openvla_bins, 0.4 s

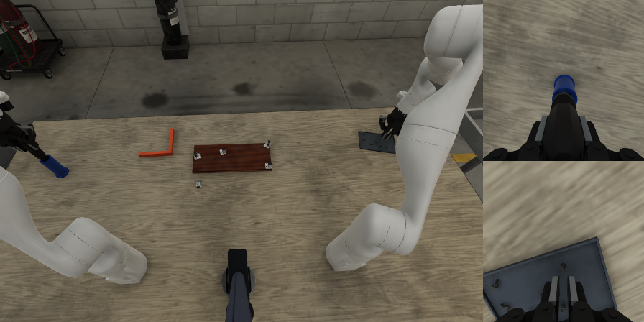R 604 -111 991, 0 55 84, 88 41 -26, 8. L -703 -52 781, -2 49 87, 96 -23 15, 28. Camera 813, 0 -55 -84

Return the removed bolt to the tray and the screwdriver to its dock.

128 128 128 128 128 128 27 128 130 131 128 128 128 1
